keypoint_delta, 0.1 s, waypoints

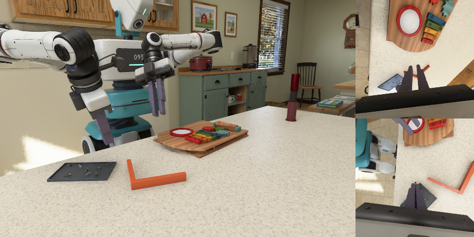R -196 201 589, 5 91 42, 53 33 -78, 2. L -63 154 703, 11 84 -53, 91 -31 -29, 14. Base. Camera 283, 0 25 97, 100 2 0

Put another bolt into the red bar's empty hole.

R532512501558450554582434565 L484497503503496497505499498 B500500500
